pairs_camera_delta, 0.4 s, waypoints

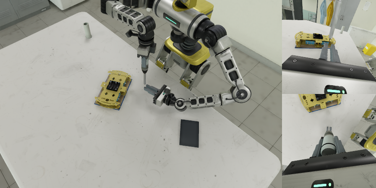R 21 -155 1075, 0 59 81, 28 -77 57, 35. L 34 -34 1230, -82 -43 37, 57 -66 49, 10. Base. Camera 1822, -1 -60 -80

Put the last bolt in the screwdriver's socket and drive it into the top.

R: position x=-94 y=+2 z=+38 grip=-10 | L: position x=+0 y=+0 z=+0 rotation rx=+0.0 ry=-0.1 rz=+0.0 | base forward=+0 left=+0 turn_left=+0.0
